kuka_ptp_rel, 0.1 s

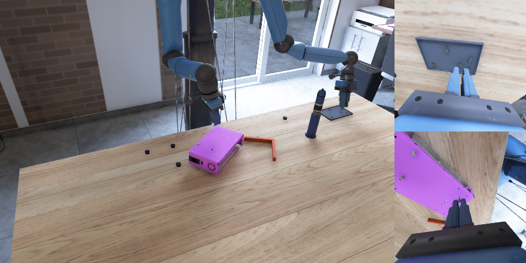R joints -4 -4 110 14 -104 -83, 405 -139 878, 0 23 -97, -100 -2 -1, 6. L joints 56 17 71 18 -83 -62, 400 568 807, 29 -10 -95, 9 99 -8, 10. Torso joints 745. Base. Camera 1356 -606 1547, -77 31 -56, 37 93 0

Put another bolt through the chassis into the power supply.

R: PTP_REL {A1 0.09, A2 -0.09, A3 -0.72, A4 -0.24, A5 0.74, A6 -0.20}
R: GRIP(0.2)
L: PTP_REL {A1 0.30, A2 0.04, A3 -0.67, A4 -0.17, A5 1.15, A6 -1.34}
